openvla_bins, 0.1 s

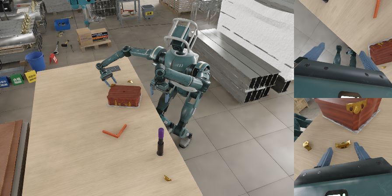R -324 -133 1948, 60 79 -12, -71 46 -53, 68. L 81 -8 1384, 1 76 65, -76 -41 50, 110. Base. Camera 1185, -2 -76 -65

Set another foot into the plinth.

130 132 128 128 128 128 157 128 128 128 128 128 128 255 128 128 128
